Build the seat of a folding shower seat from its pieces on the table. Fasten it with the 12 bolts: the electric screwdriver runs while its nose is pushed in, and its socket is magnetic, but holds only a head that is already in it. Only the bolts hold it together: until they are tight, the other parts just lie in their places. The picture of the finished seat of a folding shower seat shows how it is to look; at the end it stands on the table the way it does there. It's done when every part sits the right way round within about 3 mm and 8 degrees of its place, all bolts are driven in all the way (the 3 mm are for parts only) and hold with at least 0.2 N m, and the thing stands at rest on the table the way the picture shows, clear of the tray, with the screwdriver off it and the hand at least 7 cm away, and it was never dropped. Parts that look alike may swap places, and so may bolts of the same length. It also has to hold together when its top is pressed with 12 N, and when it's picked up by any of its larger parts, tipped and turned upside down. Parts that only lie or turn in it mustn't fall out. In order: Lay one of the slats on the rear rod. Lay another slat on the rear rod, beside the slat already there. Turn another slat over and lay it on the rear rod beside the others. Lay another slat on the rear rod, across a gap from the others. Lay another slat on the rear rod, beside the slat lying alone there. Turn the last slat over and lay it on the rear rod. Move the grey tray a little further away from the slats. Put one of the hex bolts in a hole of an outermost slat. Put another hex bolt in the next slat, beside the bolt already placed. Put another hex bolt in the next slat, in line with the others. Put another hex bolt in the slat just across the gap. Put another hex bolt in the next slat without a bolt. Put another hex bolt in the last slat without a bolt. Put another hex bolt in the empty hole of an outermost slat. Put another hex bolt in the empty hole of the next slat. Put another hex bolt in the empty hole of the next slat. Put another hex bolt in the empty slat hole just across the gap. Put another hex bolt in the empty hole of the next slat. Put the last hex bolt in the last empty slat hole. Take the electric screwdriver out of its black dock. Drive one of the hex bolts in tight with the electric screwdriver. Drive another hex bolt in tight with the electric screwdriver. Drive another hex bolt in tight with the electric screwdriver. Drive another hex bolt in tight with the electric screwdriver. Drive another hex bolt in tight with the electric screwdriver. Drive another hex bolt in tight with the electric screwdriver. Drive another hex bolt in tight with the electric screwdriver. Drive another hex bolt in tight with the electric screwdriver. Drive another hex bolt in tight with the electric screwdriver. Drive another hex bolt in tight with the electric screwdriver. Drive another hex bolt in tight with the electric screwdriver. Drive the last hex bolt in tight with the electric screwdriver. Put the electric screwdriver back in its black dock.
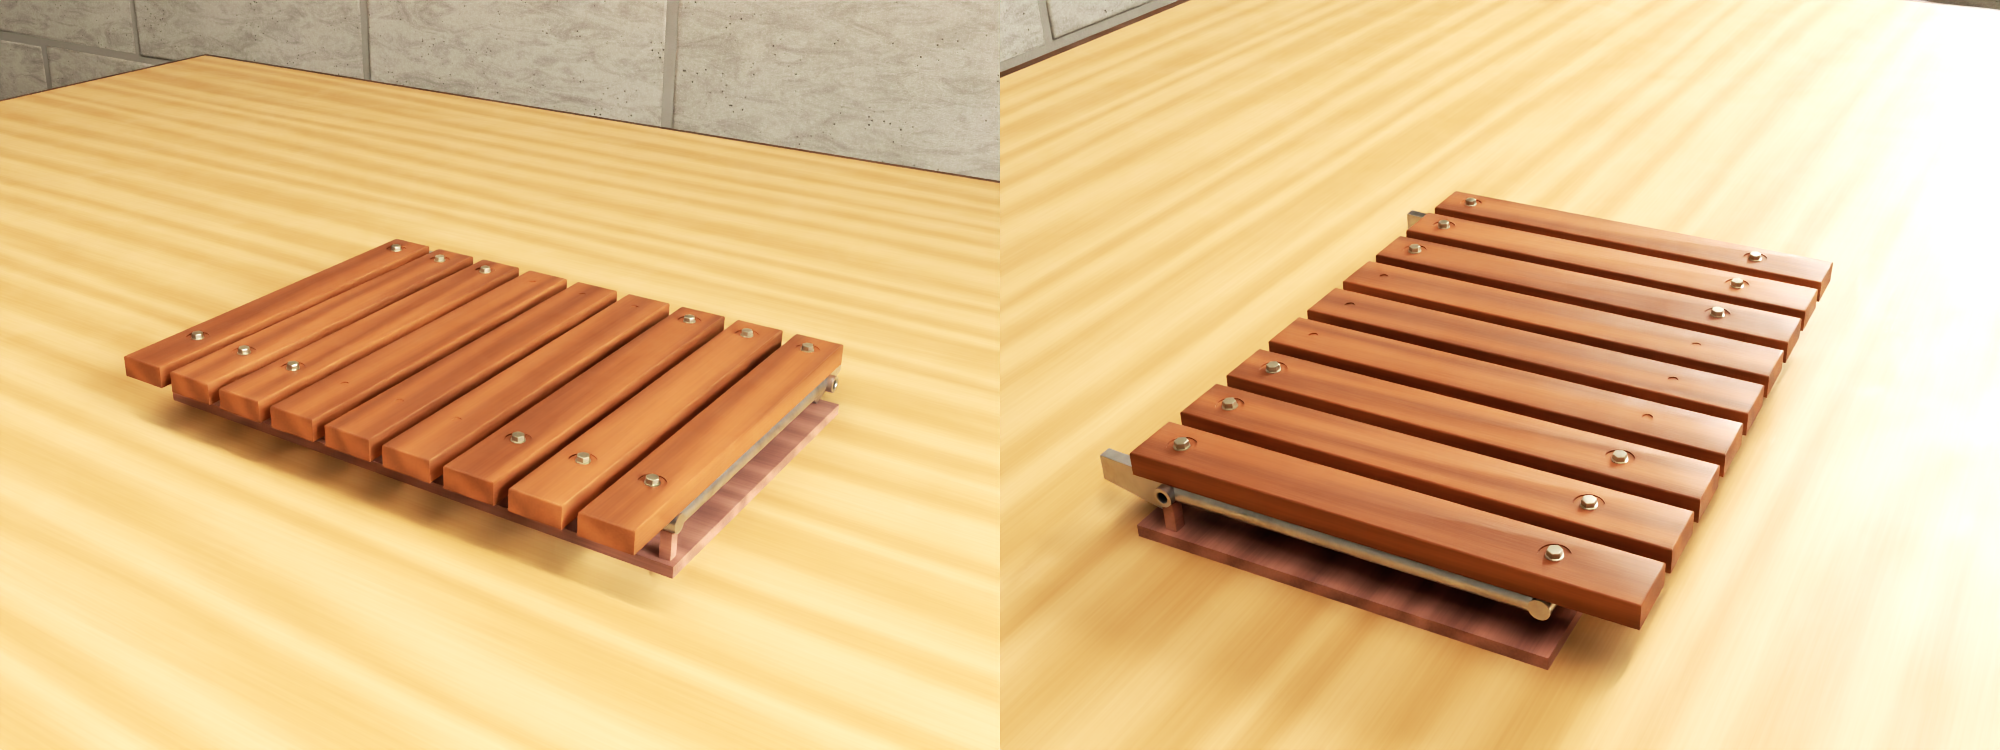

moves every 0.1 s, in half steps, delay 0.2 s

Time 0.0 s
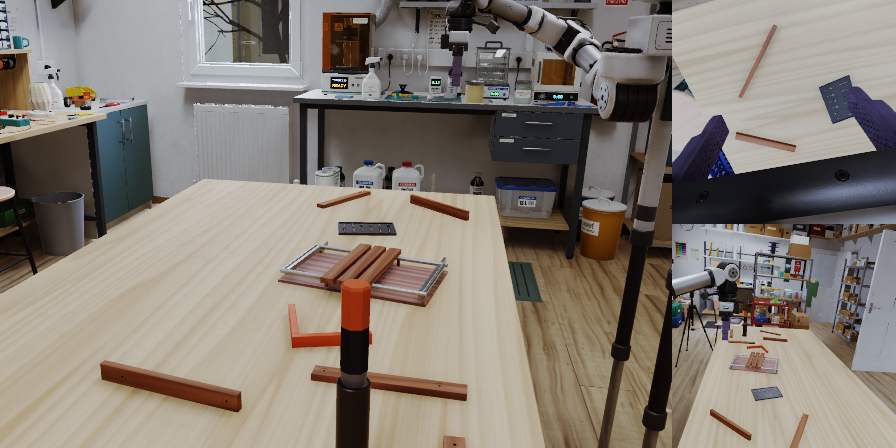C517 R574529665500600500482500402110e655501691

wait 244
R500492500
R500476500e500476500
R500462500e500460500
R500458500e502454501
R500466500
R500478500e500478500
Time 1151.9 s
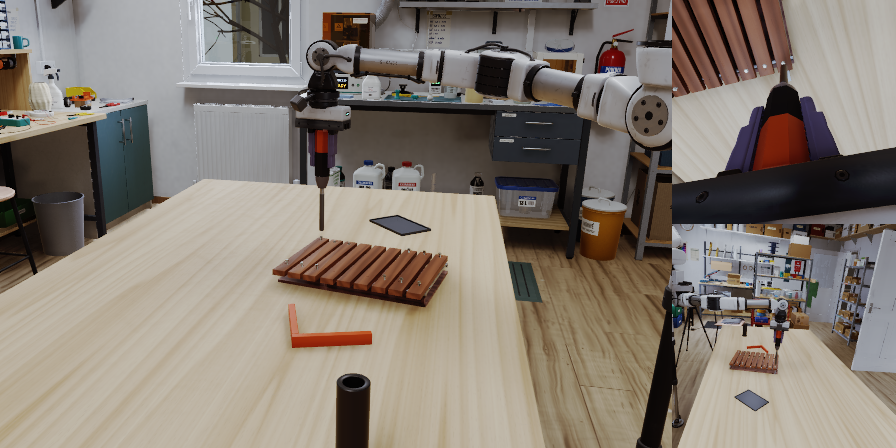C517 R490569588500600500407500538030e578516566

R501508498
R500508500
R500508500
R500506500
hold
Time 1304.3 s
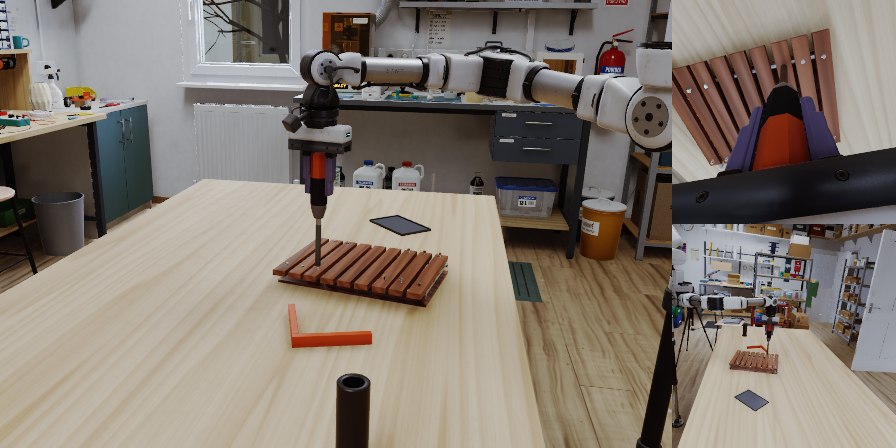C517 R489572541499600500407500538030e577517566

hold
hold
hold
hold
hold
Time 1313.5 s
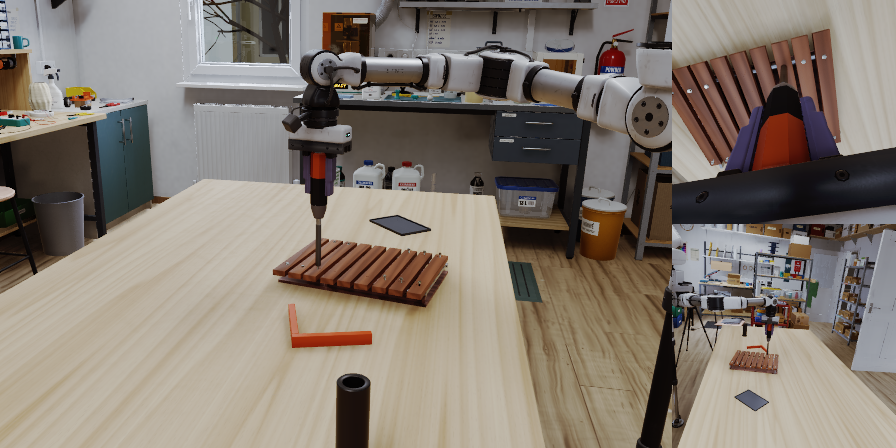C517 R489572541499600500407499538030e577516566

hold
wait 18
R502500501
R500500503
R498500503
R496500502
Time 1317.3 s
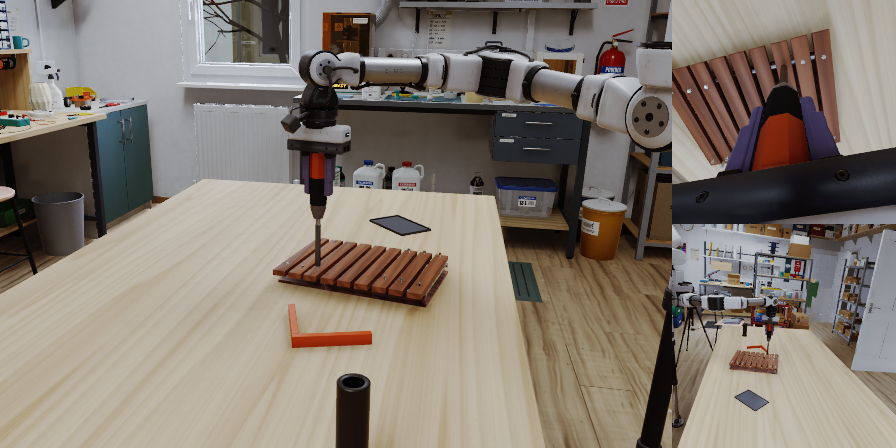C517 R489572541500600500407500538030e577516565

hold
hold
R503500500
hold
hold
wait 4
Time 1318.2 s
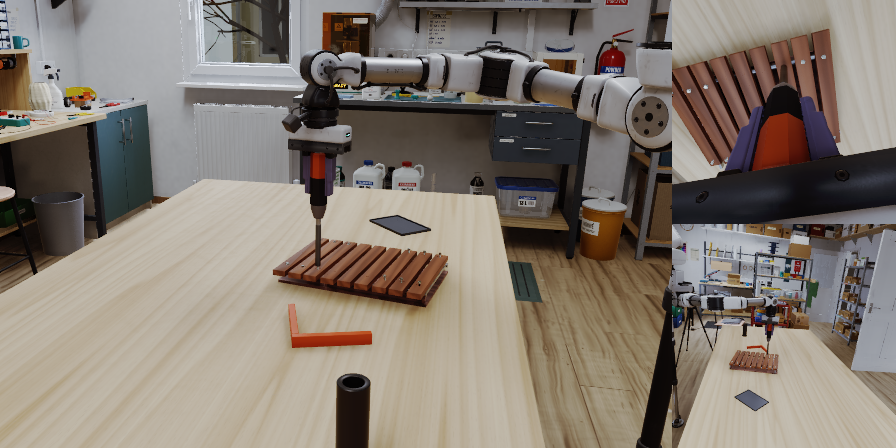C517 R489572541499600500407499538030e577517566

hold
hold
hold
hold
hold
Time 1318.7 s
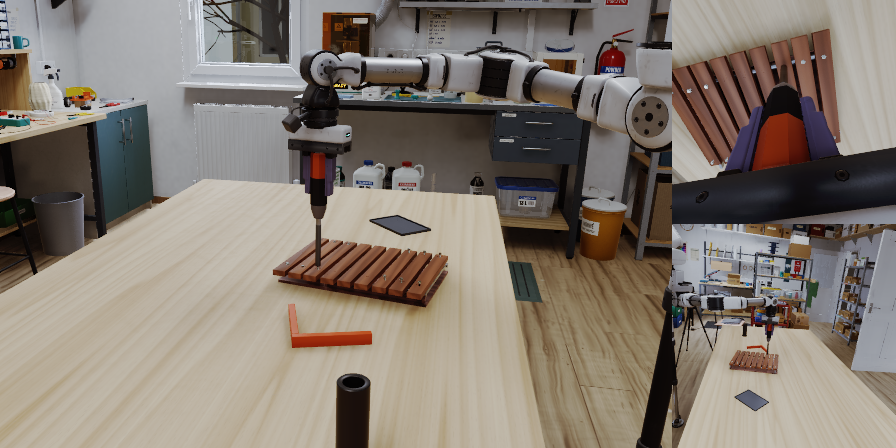C517 R489572541499600500407499538030e577517566

hold
hold
hold
hold
hold
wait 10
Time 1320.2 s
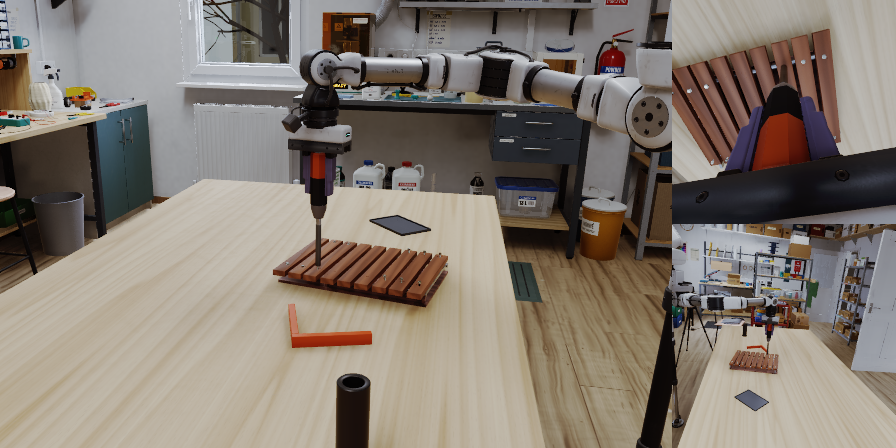C517 R489572541499600500407500538030e577517566

hold
hold
hold
hold
hold
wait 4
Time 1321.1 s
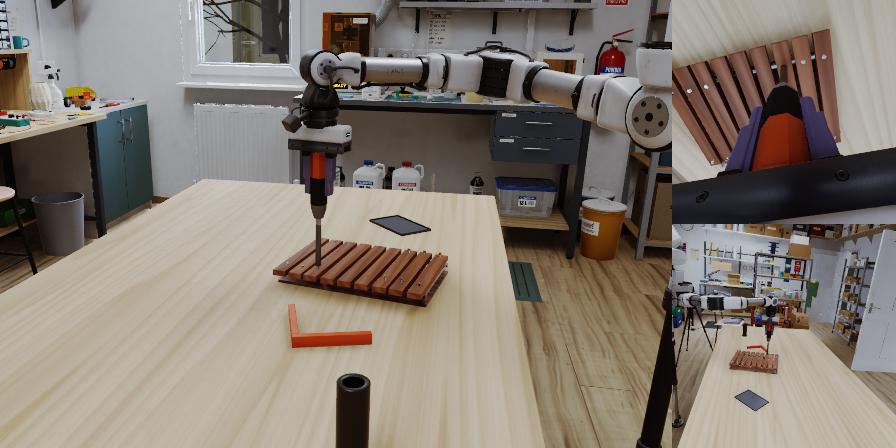C517 R489572541499600500407500538030e577517566

R503502500
R503504500
R501506498
hold
R501506498
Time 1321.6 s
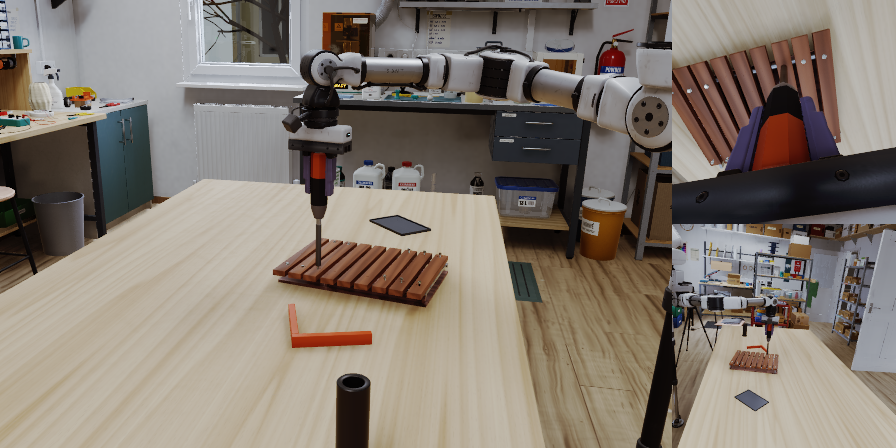C517 R489572541499600500407499538030e577517566

R503506500
hold
R503506500
hold
hold
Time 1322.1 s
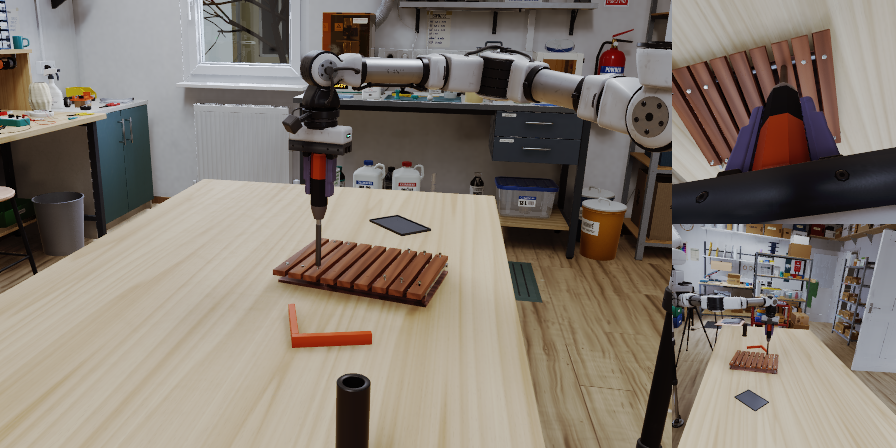C517 R490572541499600500407499538030e577517566

R503506500
R503506500
R502508501
hold
hold
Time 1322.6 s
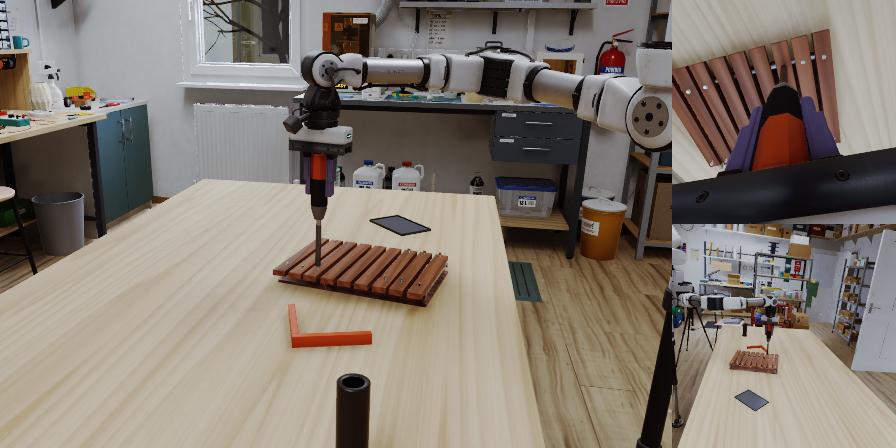C517 R489572541499600500407499538030e577517566

hold
R503508500
R503508500
R503508500
hold
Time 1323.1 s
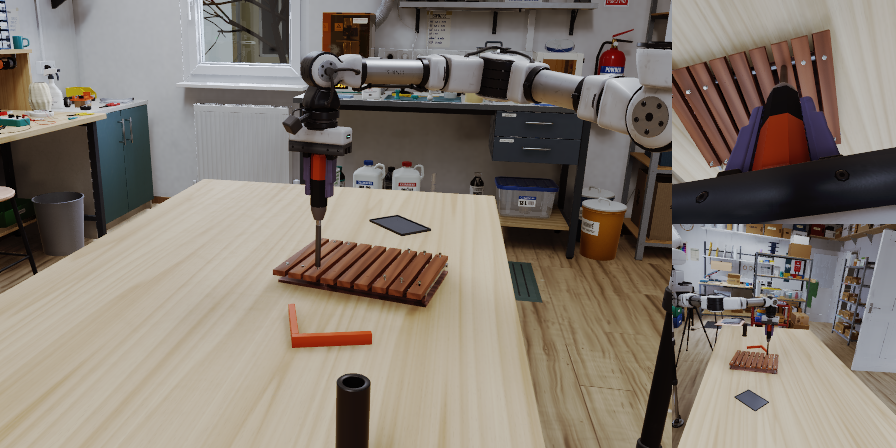C517 R489573541498600499407499538030e578517566

hold
hold
R503508500
hold
hold
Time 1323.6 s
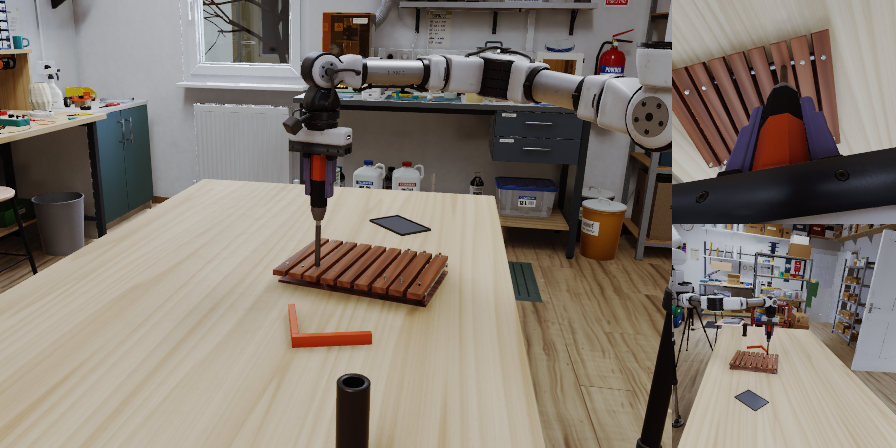C517 R490573541499600500407499538030e577517566

R503508500
hold
hold
hold
hold
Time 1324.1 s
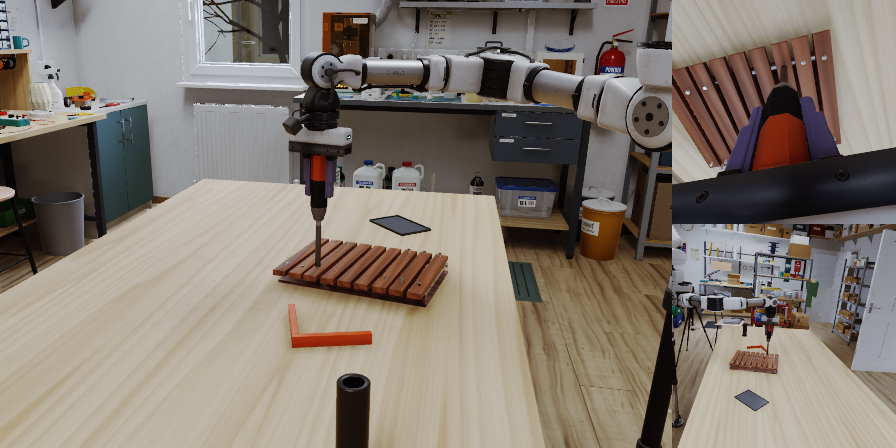C517 R489573541498600500407499538030e577517566

hold
hold
hold
R503510500
R501510498
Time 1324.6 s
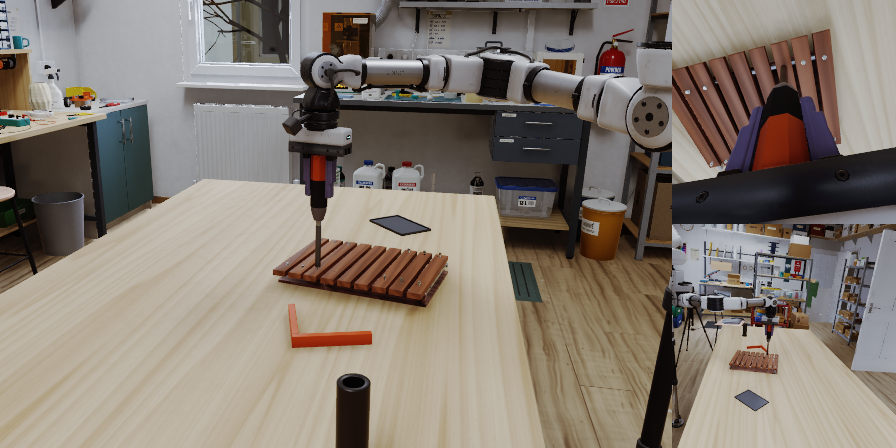C517 R489573541498600500407499538030e577517566

R500510500
R500500500498500499500
R500500497498500499500
hold
hold
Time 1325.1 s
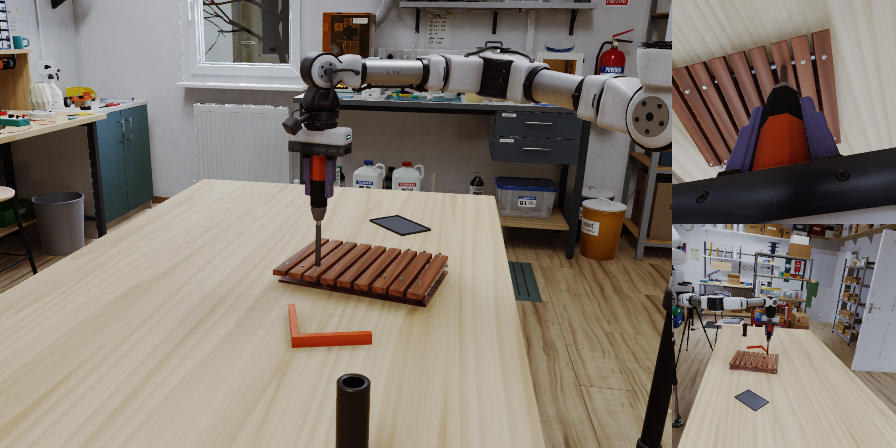C517 R490572541499600500407499538030e577517566

hold
hold
hold
hold
hold
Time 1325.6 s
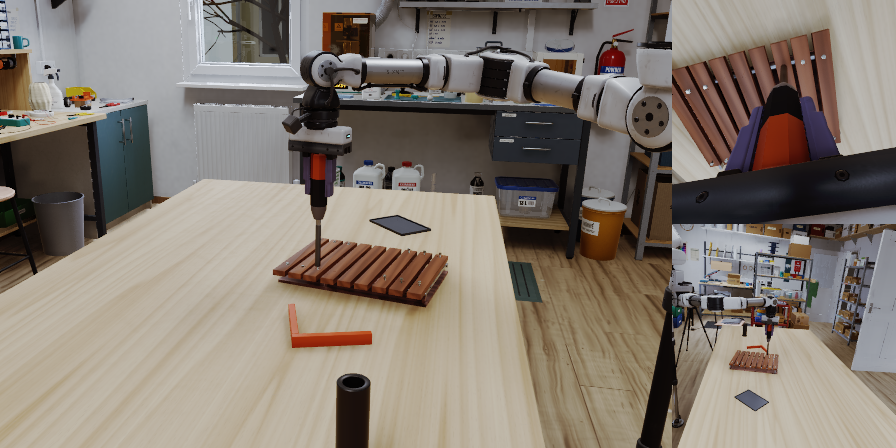C517 R489572541499600500407499538030e577517566

hold
hold
hold
hold
R501506498
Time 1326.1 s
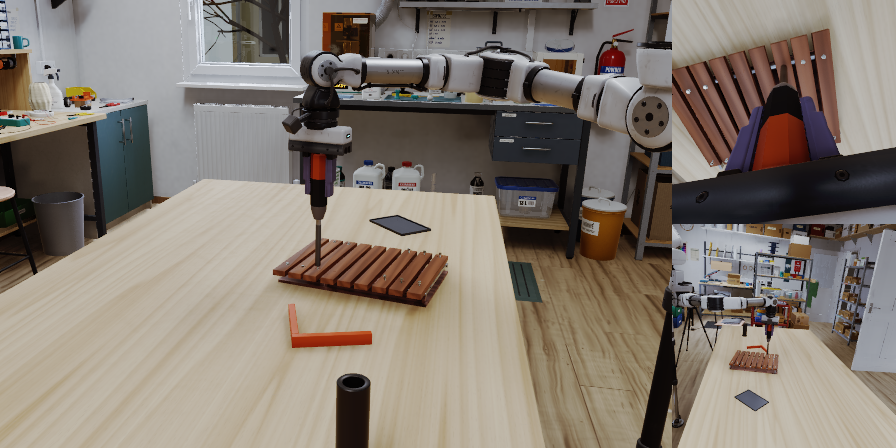C517 R489572541499600500407499538030e577517566

R501504498500500497500
R501502498
R500500500
R503498500
R503496500
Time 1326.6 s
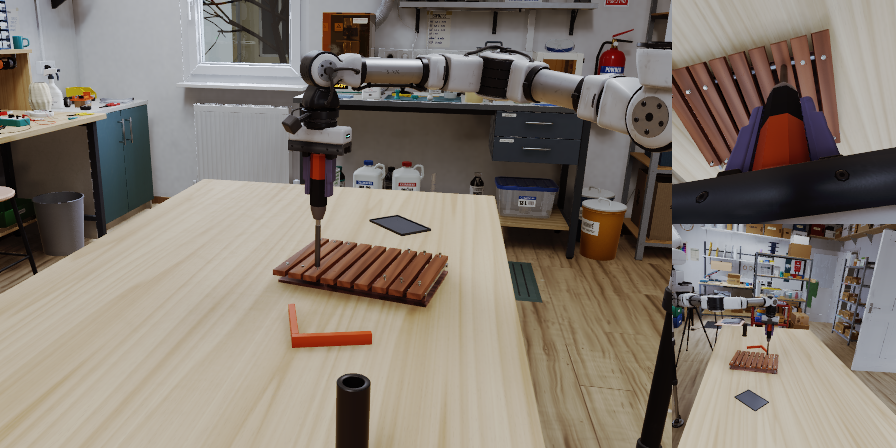C517 R489572541499600500407499538030e577517566

hold
R503494500
hold
hold
hold
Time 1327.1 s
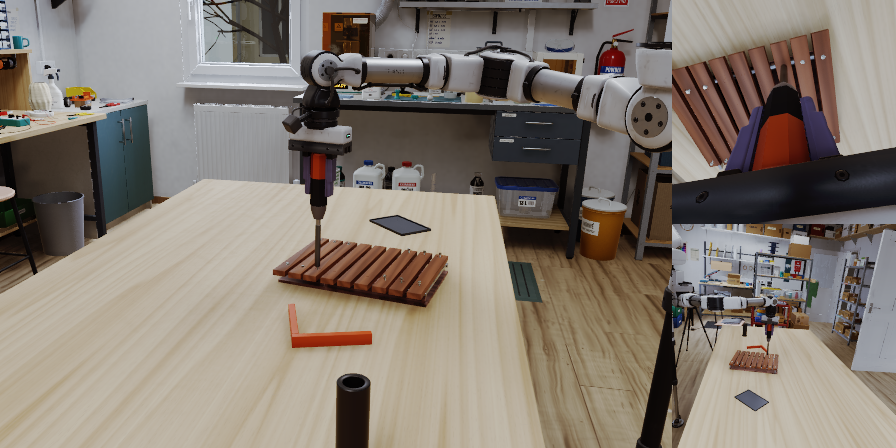C517 R489572541499600500407499538030e577516566

hold
hold
hold
hold
hold
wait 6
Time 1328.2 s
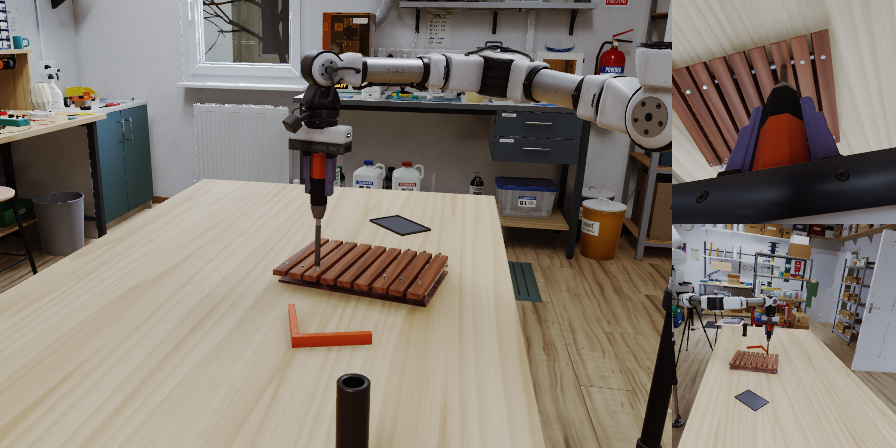C517 R489572541498600500407499538030e577516566

hold
hold
hold
hold
hold
hold
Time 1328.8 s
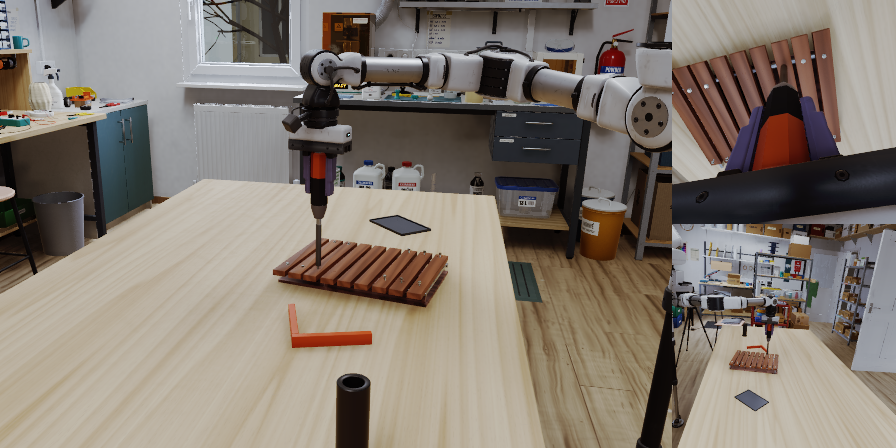C517 R489572541499600500407499538030e577516566

hold
hold
hold
hold
hold
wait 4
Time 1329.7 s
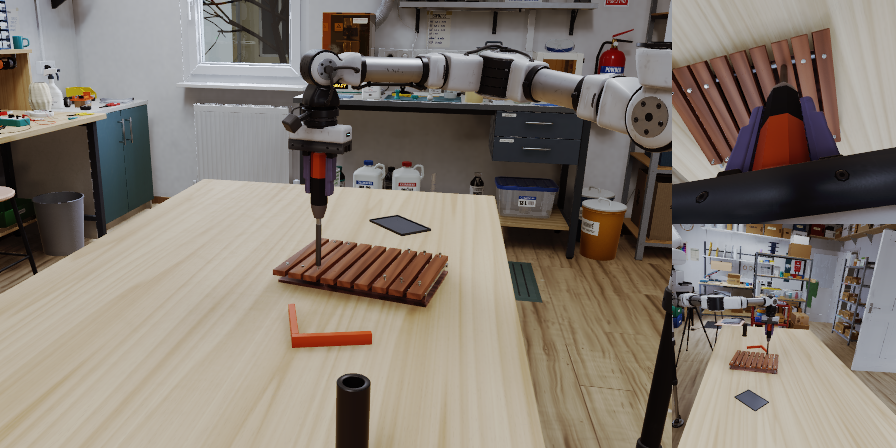C517 R489572541499600500407499538030e577516566

hold
hold
hold
hold
hold
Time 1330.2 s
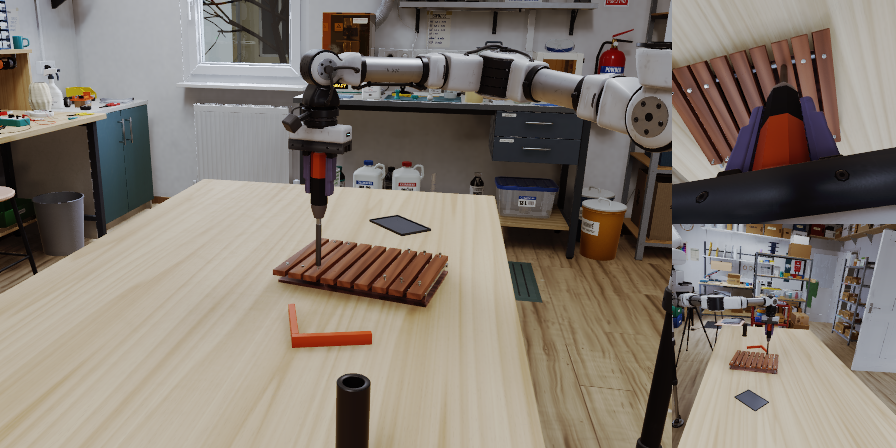C517 R489572541499600500407499538030e577516566

hold
hold
hold
hold
hold
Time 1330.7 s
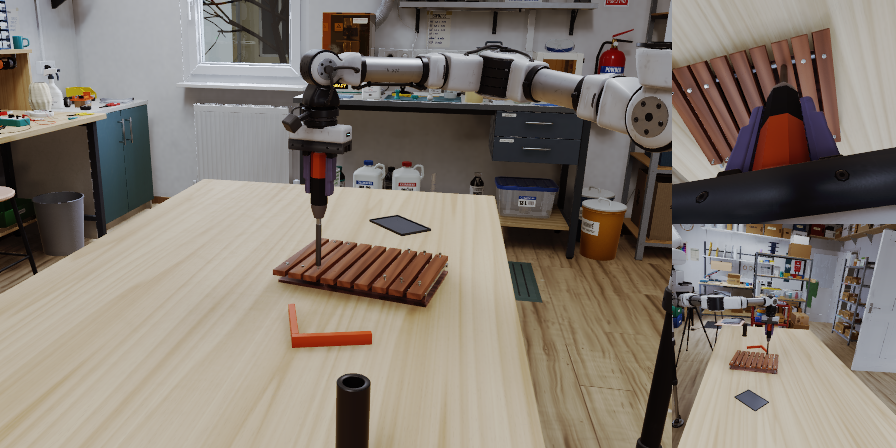C517 R489572541499600500407499538030e577516566

hold
hold
hold
hold
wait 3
R502498501
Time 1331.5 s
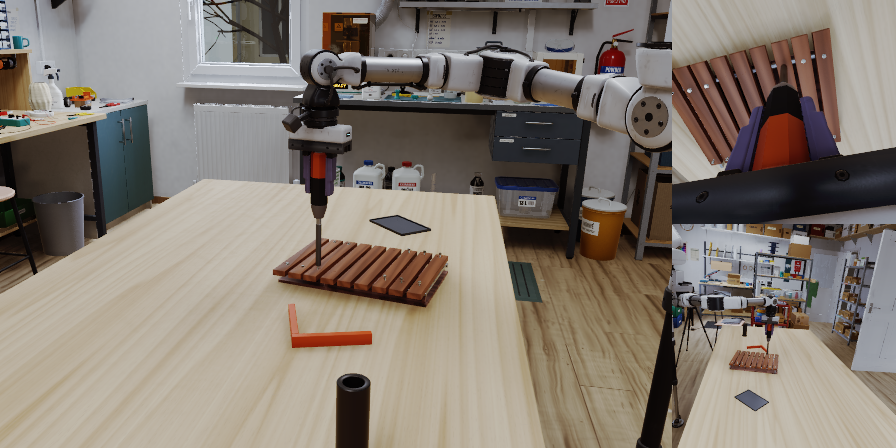C517 R489572541499600500407499538030e577516566

R502498504
R501498506
R501498506
R498498503
R496500499
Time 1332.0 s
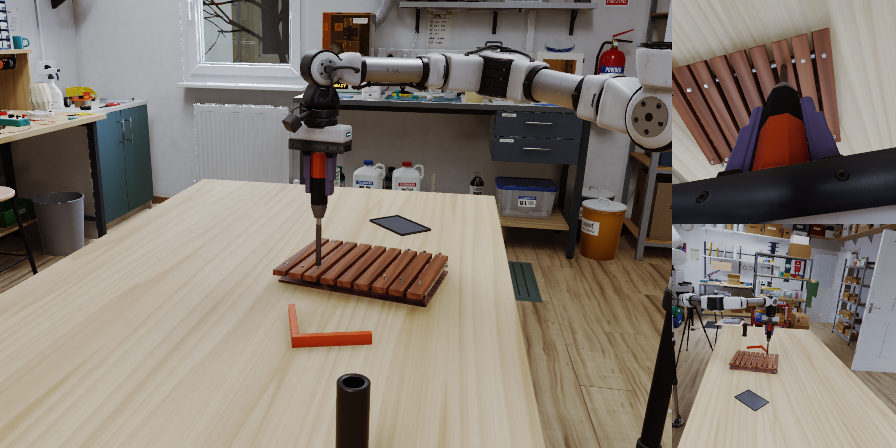C517 R489572542499600499407500538030e577517566

R495500496501500498500
R498500496
R501500496
R504500495
R505500496
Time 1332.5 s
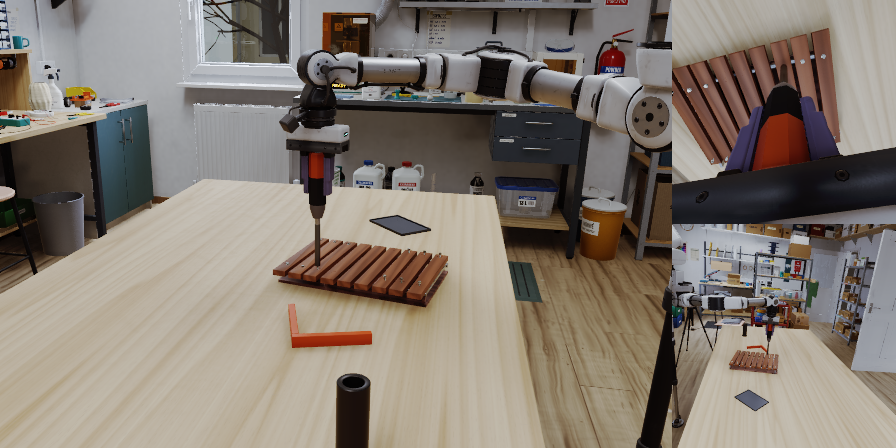C517 R489572541500600500407500538030e576516565

R506500499
R503500502
R502500504
R499500504
R497500500
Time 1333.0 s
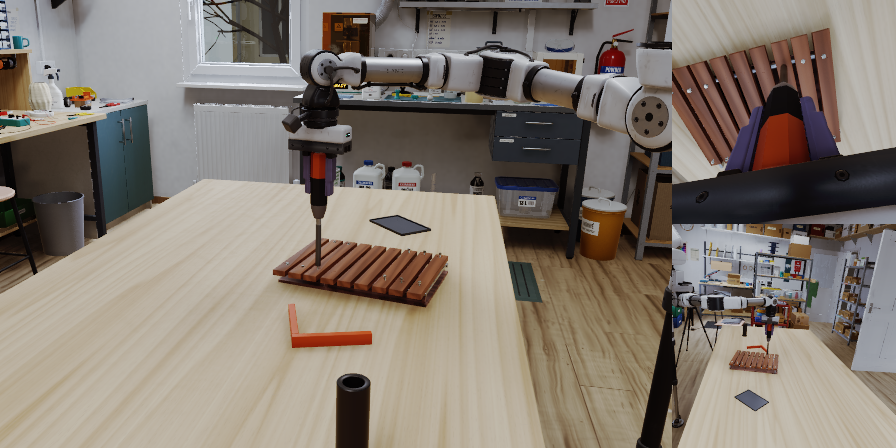C517 R489572541499600499407500538030e577516566

hold
R498500496
R501500496
R502498497
hold
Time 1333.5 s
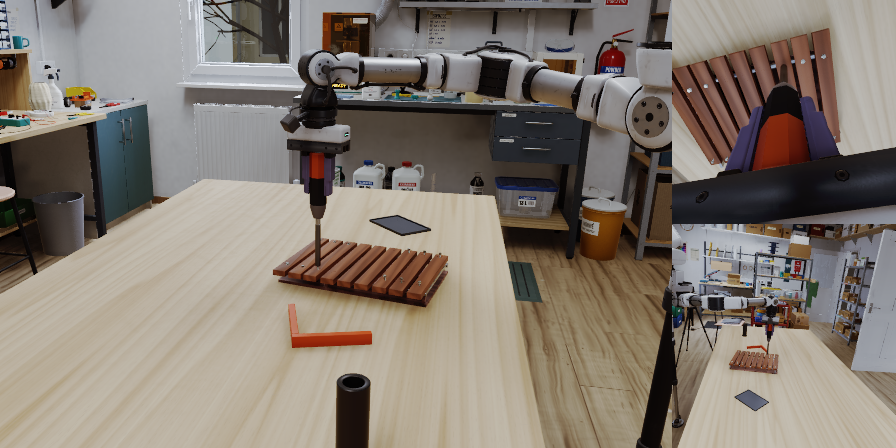C517 R489572541500600500407500538030e576516565

R502498501
hold
hold
R501498498
R502498497
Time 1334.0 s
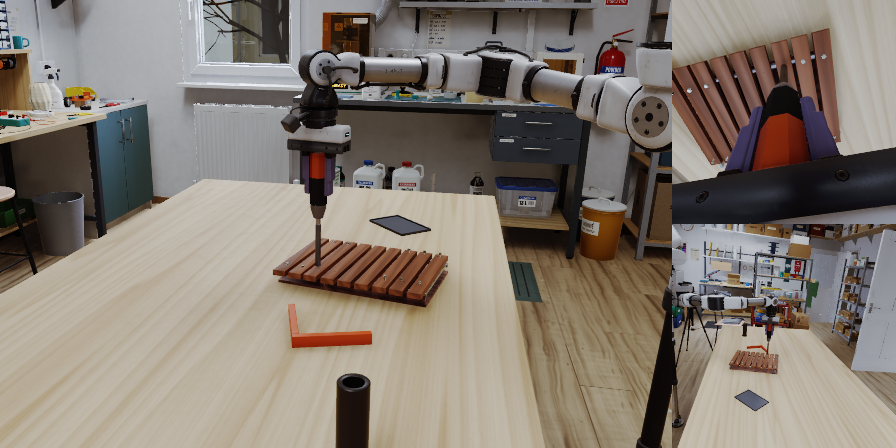C517 R489572541500600500407500538030e577516565

hold
hold
hold
hold
hold
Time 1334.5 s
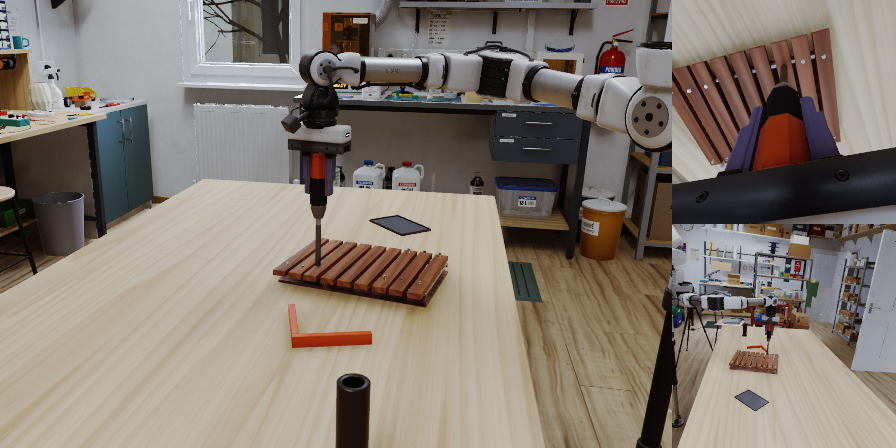C517 R489572541500600500407500538030e577516566

hold
hold
hold
hold
hold
hold
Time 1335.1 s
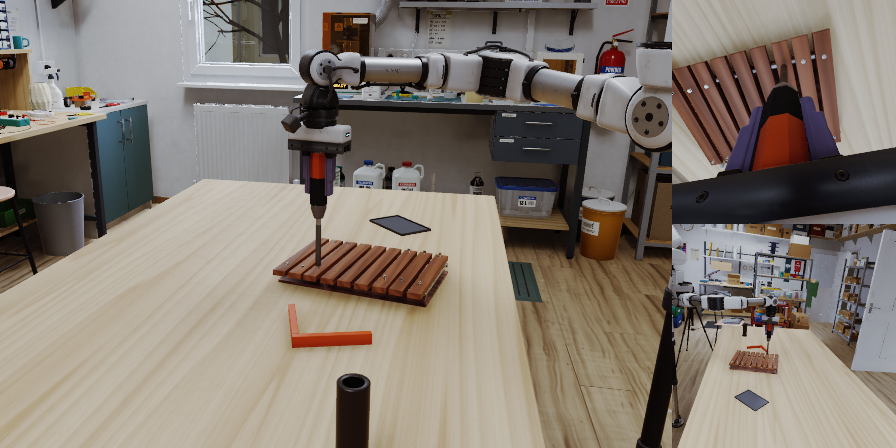C517 R489572541500600500407500538030e577516565

hold
hold
hold
hold
hold
hold
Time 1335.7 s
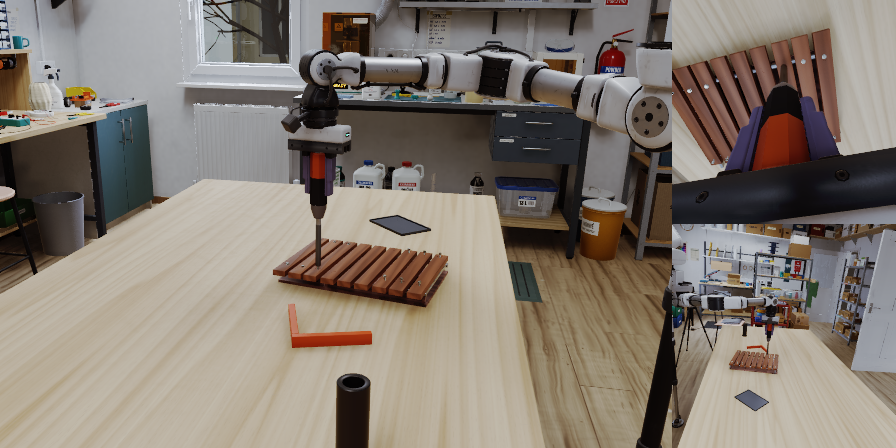C517 R489572541500600500407500538030e577516565

hold
hold
hold
hold
hold
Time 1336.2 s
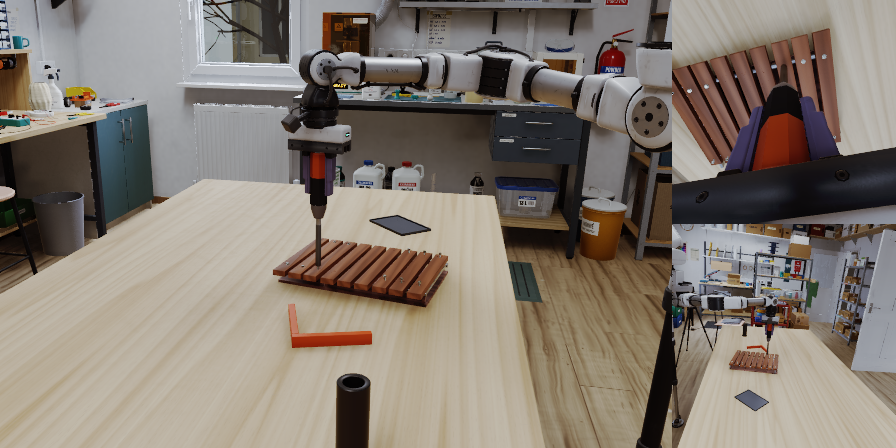C517 R489572541500600500407500538030e577516565

hold
hold
hold
hold
hold
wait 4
